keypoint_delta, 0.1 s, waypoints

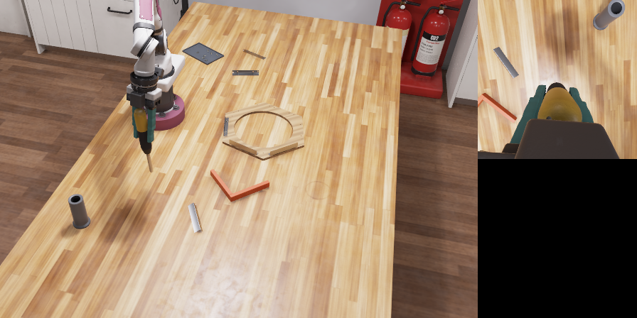R -233 880 1080, -8 98 -18, -91 0 41, 31. Camera 1107, 1 66 75, 100 -2 0

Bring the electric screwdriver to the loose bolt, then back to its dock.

R547505527471500518528500493
